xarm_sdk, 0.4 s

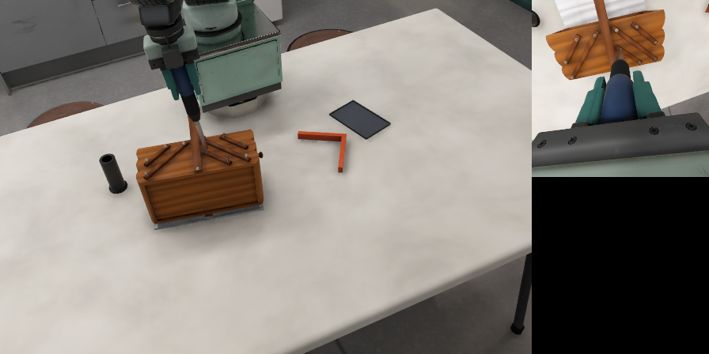R 372 -199 335, 4 8 -100, 22 97 9, 34. Camera 1240 -337 920, -67 22 -70, 39 92 -8
arm.set_servo_cartesian([371.5, -198.9, 334.6, 175.0, 1.0, 167.1])
arm.set_gripper_position(309)

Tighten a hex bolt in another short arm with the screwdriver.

arm.set_servo_cartesian([373.3, -196.5, 334.6, 176.2, 0.6, 158.4])
arm.set_gripper_position(9)
